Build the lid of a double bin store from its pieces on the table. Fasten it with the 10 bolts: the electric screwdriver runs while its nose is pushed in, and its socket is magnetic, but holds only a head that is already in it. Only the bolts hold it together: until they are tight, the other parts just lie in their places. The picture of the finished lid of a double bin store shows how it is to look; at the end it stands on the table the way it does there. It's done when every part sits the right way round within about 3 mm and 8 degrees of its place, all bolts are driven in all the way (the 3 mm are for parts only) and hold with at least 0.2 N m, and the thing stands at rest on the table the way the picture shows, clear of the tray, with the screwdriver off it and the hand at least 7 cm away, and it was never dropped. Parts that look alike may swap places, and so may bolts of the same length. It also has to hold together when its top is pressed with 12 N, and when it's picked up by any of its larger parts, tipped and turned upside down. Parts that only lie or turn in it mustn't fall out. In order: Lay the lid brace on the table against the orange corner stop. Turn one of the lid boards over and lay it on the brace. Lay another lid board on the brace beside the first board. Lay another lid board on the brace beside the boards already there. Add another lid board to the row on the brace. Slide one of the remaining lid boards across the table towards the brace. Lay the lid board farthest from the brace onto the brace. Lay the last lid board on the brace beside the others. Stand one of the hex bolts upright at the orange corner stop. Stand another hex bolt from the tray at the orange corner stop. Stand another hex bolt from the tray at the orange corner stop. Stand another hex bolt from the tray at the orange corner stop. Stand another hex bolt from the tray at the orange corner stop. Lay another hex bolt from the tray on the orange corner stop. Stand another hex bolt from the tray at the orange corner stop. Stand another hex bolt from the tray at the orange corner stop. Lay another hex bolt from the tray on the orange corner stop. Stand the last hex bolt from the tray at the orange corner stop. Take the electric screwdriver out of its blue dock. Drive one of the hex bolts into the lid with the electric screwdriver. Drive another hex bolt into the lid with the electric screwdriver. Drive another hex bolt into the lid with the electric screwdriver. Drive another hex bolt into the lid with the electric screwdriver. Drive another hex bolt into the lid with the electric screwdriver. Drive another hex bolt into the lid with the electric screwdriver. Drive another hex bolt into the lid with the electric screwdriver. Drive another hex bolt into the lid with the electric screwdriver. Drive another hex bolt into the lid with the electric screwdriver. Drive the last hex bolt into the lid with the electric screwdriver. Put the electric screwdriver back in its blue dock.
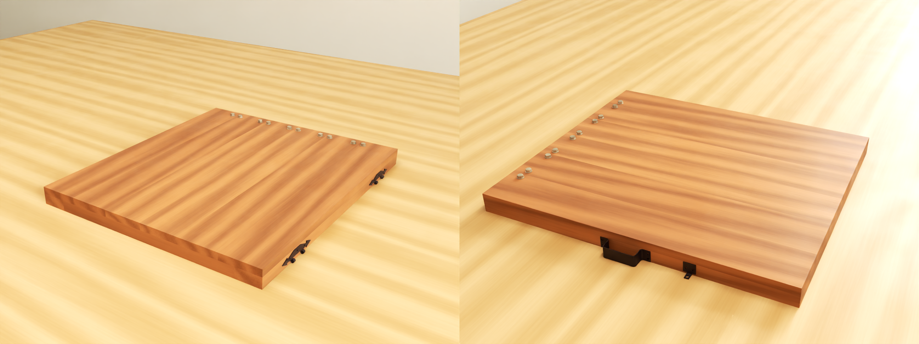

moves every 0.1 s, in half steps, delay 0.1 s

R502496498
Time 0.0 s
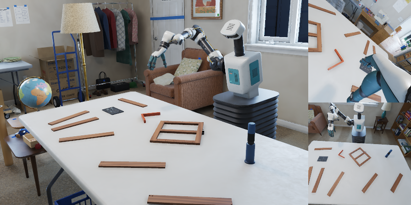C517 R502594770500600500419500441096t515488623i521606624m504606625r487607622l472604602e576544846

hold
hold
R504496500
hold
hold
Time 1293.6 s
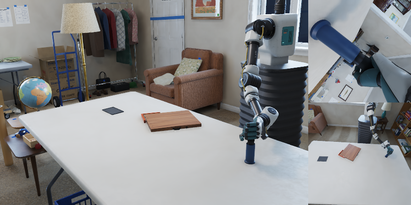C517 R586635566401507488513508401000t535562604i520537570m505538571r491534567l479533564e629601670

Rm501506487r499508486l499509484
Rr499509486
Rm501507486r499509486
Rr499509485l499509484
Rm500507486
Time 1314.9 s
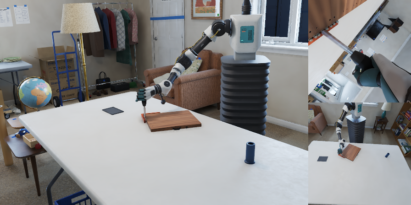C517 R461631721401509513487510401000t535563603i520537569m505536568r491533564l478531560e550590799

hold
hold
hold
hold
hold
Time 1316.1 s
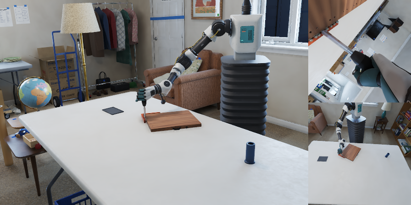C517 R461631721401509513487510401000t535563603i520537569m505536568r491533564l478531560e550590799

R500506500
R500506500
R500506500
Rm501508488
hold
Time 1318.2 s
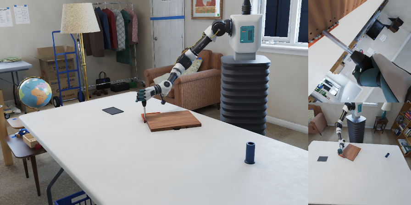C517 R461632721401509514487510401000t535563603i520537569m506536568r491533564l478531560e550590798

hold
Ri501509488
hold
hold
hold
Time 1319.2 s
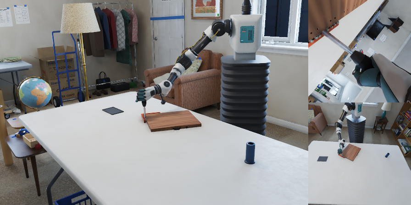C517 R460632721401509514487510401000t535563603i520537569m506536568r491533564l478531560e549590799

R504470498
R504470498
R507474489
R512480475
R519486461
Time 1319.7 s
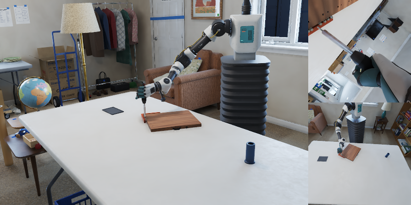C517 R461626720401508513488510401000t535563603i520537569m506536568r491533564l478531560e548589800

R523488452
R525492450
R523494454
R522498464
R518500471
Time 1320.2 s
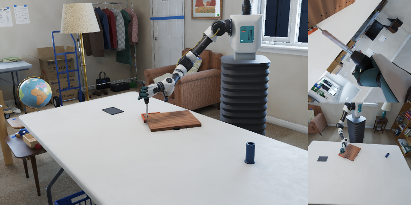C517 R466625708401508514487510401000t535563603i520537569m506536568r491533564l478531560e553595792

R513504481m499510490
R507506489
R504504496
R504498498
hold
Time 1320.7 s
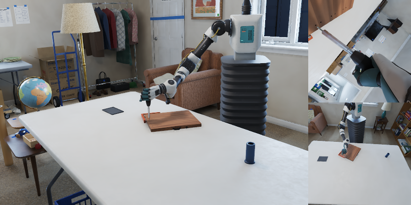C517 R468627705401508514487510401000t535563603i520537569m505537569r491533564l478531560e555596788

hold
Rm500508488
Ri501509488
hold
hold
Rm500508488
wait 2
Rm500509488
hold
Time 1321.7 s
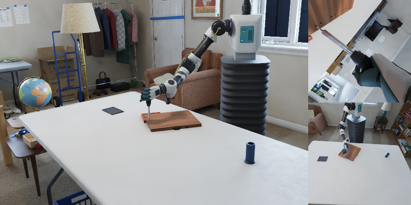C517 R468627705401508513487510401000t535563603i520537568m506536568r491533564l478531560e555596789

hold
hold
hold
hold
hold
Rr498510488
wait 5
Rr499510488
hold
hold
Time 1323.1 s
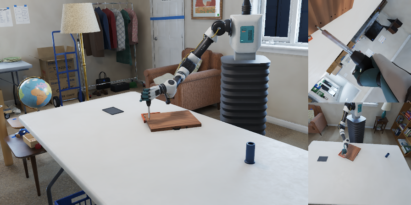C517 R468627705401508513487510401000t535563603i520537568m505536568r491533564l478531560e555596789

Ri501510489
hold
hold
hold
Rm500509489
hold
hold
hold
hold
Rr499510488
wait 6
Ri501509488
hold
hold
hold
hold
hold
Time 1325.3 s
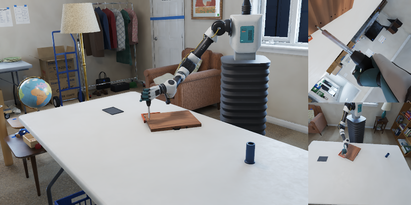C517 R468627705401508513487510401000t535563603i520537568m506536568r491533564l478531560e555596789

hold
hold
hold
hold
hold
hold
Rm499509489
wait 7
Rm500510490
hold
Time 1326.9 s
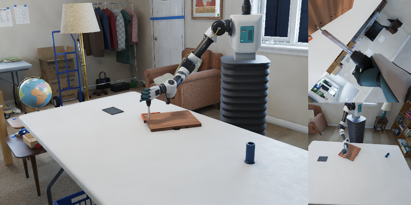C517 R468627705401508513487510401000t535563603i520537568m505536569r491533564l478531560e555596789

hold
hold
Rm500509489
Ri500510488
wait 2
Rm500508488
hold
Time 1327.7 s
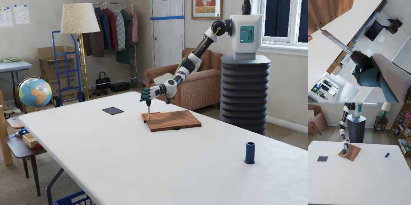C517 R468627705401508513487510401000t535563603i520537568m505537569r491533564l478531560e555596789

hold
hold
Rm500509488
hold
hold
hold
hold
Ri501509488
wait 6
Rm500509489
hold
hold
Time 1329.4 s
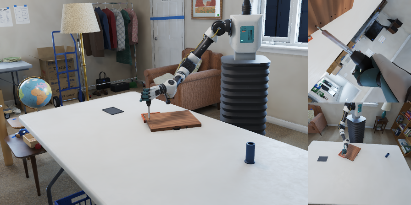C517 R468627705401508513487510401000t535563603i520537568m506536568r491533564l478531560e555596789

hold
hold
hold
hold
hold
Ri501510489
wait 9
R502496500
R502498500
R502502498
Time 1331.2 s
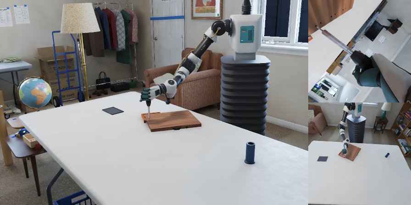C517 R468627705401508513487510401000t535563603i520537569m506536568r491533564l478531560e555596788

R502502498m499509489
R500502500
Ri501509488
hold
Rm500510490
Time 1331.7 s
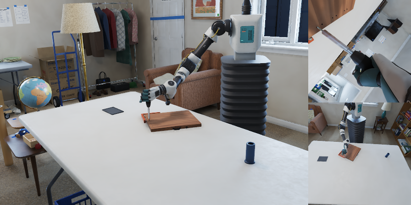C517 R468628704401509513487510401000t535563603i520537568m505536568r491533564l478531560e555596788

hold
hold
hold
hold
Rm500509489
hold
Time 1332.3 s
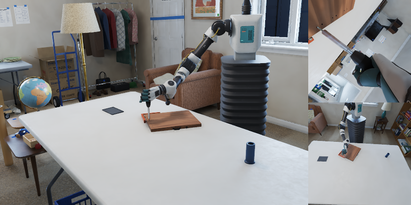C517 R468628705401509514487510401000t535563603i520537568m505537569r491533564l478531560e555596788

hold
hold
Rm500509488
hold
R504494500
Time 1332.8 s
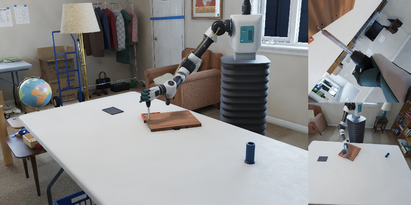C517 R468628705401509514487510401000t535563603i520537568m505536569r491533564l478531560e555596788

R502490500
hold
hold
R504496502
R504500502
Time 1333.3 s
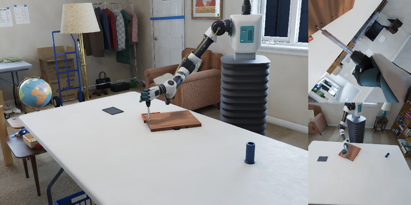C517 R468628705401508514487510401000t535563603i520537568m506536568r491533564l478531560e555596788

hold
R504500500
Rr500510487
hold
hold
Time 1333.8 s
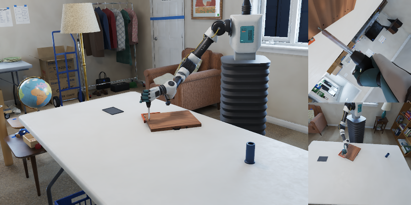C517 R468629705401508514487510401000t535563603i520537568m506536568r491533564l478531560e556597788

hold
Rr499510488l500510487
hold
R502494500500500498500
hold
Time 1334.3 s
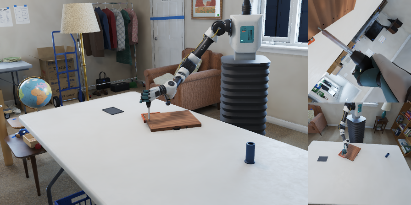C517 R468629705401508514487510401000t535563603i520537568m506536568r491533564l479532560e556597788

Rr498510488
Rl499509487
Rl499508487
R502496502
hold
hold
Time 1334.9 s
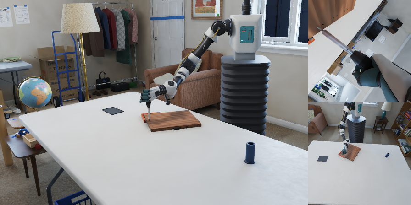C517 R468629705401509514487510401000t535563603i520537568m506536568r491533564l478531560e555597788

R502498500
R502502500
R500506500
R500506500
R500504500
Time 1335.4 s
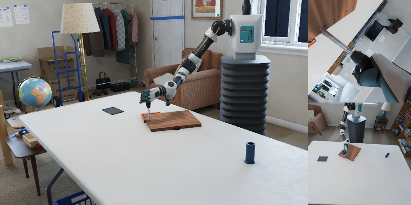C517 R468631705401509514487510401000t535563603i520537568m506536568r491533564l478531560e556597787

R500504500
R502504502
R502506502r499510488
R502506502
hold
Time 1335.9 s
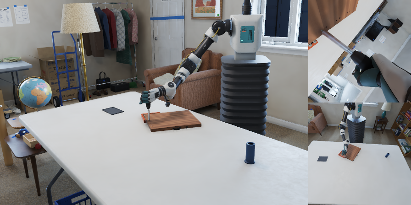C517 R467631705401510513488510401000t535563603i520537568m505536568r491533564l478531560e556597786

hold
R504504502
hold
hold
hold
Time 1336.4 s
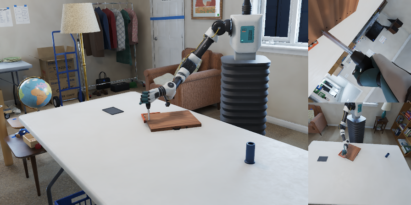C517 R467631705401510513488510401000t535563603i520537568m505536568r491533564l478531560e556597786

hold
R502504502l499508488
hold
hold
hold
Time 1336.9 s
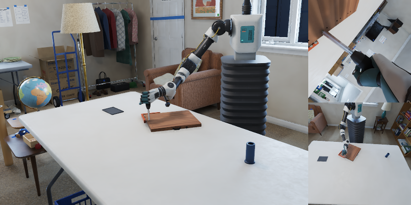C517 R467632705401510513488510401000t535563603i520537568m505536568r491533564l478531560e556597786

hold
Ri500510489
R504504502
hold
hold
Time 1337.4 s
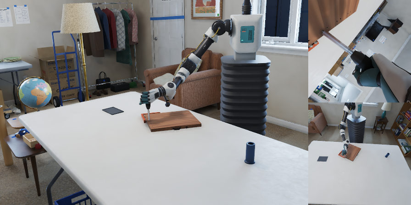C517 R467632705401510513488510401000t535563603i519537569m505536568r491533564l478531560e556597786

R504502502l500508487
Ri501510489
R504504502l501508488
hold
hold
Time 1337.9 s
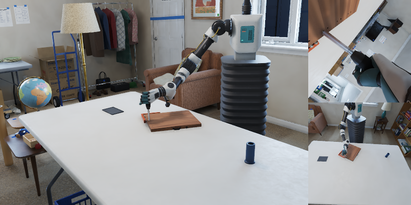C517 R467632705401510513488510401000t535563603i520537569m505536568r491533564l478532560e556597786

R504502500l499510487
Rr500510488
R504504500
hold
Ri502509489r499510488
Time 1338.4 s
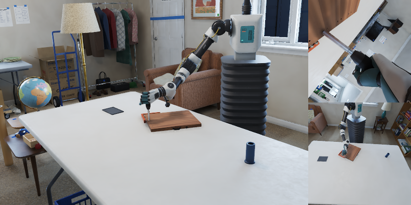C517 R467632705401510513488510401000t535564602i520537568m505536568r491533564l478532560e556597786

hold
Rl498509487
R504504502
Rm499509490
R504504502
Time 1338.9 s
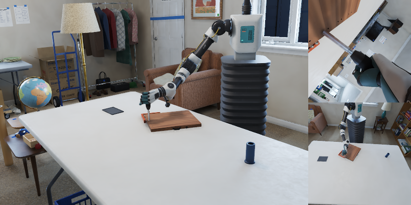C517 R467632705401510513488510401000t535563602i520537568m505536568r491533564l478532560e556597786

Rl499510487
R504504502i501509488
hold
Rr498510488
R504504500i500509489
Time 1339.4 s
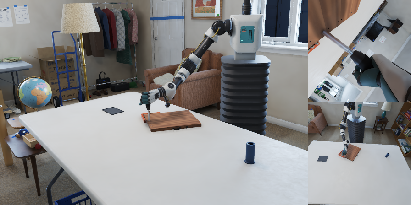C517 R467633705401510513488510401000t535563602i520537568m505536568r491533563l478532560e556597786

Rm500509490
hold
R504504502
hold
Ri501509488m500509489
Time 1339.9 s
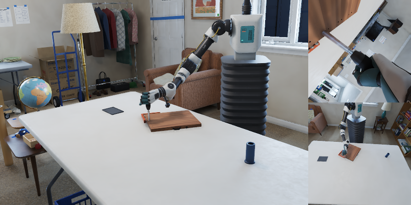C517 R467633705401510513488510401000t535564602i520537568m505536568r490533564l478532560e556597785

R504504502
hold
hold
Rr499510488
hold
hold
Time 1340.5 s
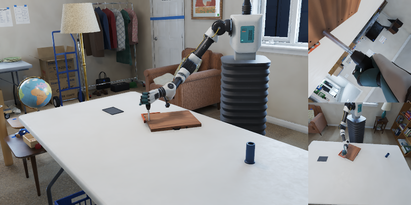C517 R467633705401510513488510401000t535563602i520537568m505536568r490533564l478532560e556597785

hold
hold
hold
hold
hold
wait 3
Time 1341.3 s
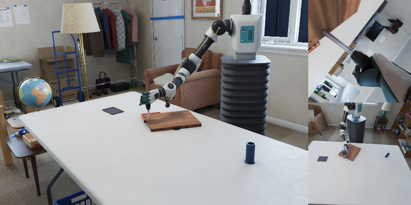C517 R467633705401510513488510401000t535563602i520537568m505536568r491533564l478532560e556597785

hold
Rm501509489r500509488
Rl499510487
hold
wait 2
Rm500509490
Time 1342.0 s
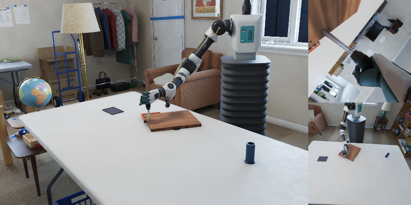C517 R467633705401510513488510401000t535563602i520537568m506536568r491533564l478532560e556597785

Rr499509487
Rm499509490
Ri501509488
hold
Rr498510488
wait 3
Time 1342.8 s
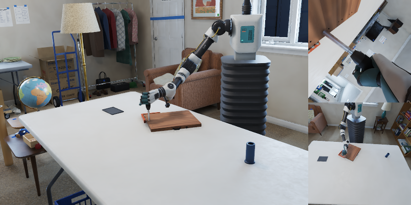C517 R467633705401510513488510401000t535563602i520537568m505536568r490533563l478532560e556597785

hold
hold
hold
Rr499510488
hold
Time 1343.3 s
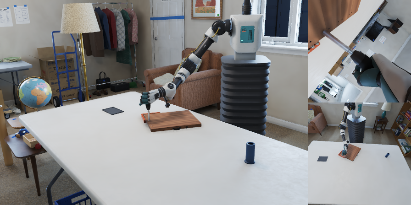C517 R467633705401510513488510401000t535563602i520537568m505536568r490533563l478532560e556597785

hold
Ri501509489
hold
hold
hold
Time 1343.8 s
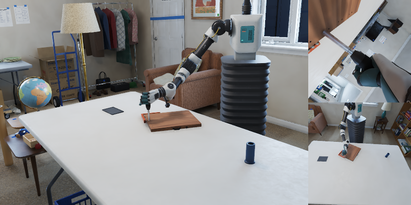C517 R467633705401510513488510401000t535563602i520537568m505536568r491533563l478532560e556597785

hold
hold
hold
hold
hold
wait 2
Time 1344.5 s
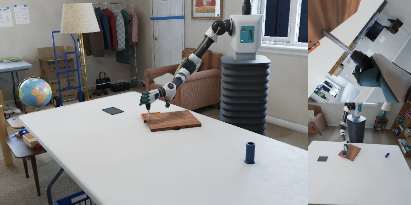C517 R467633705401510513488510401000t535563602i520537568m505536568r491533563l478532560e556597785

hold
hold
Rm500509490
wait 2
R502504500502502500500
R494504498504502494500
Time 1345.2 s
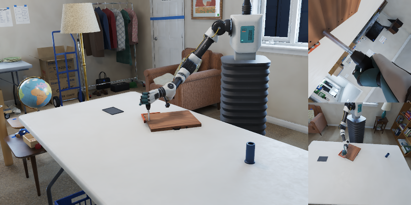C517 R467633705401510514487510401000t535563602i520537568m505536568r491533563l478532560e556597785

R486504495505500486500l499510486
R479506491509500477500r499510489
R475510492510500473500
R475514492510500471500l499510487
R477514491508500473500
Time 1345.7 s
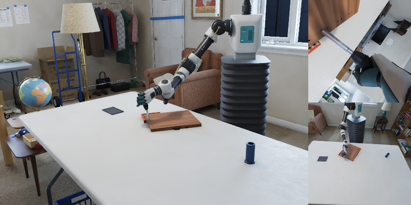C517 R461636703405528515490519402000t535563602i520537568m506536568r491533563l478531559e555595780

R484510493507500480500
R492502495505500486500
R498490498
R506476502500500500500
R516458505495500510500
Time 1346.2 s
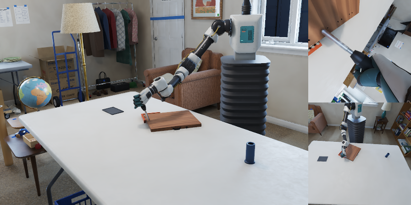C517 R458637702408536516492523403000t535564602i520537568m506536568r491533563l478531559e554594776

R523452511493500518500
R517460519493500516500
R506474532495500512500
R501484544495502514500
R503488548495502518500
